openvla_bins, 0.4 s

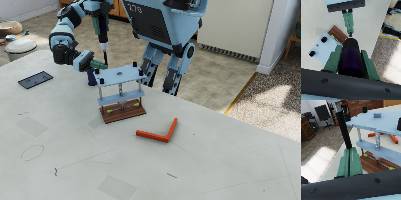R -199 -146 1230, 95 28 -13, -27 57 -78, 1. L -194 -281 1129, 2 81 59, 61 -47 63, 37. Base. Camera 762, -1 -81 -58

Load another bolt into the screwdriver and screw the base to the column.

128 128 128 127 128 128 0 128 125 126 128 128 128 2 128 128 128
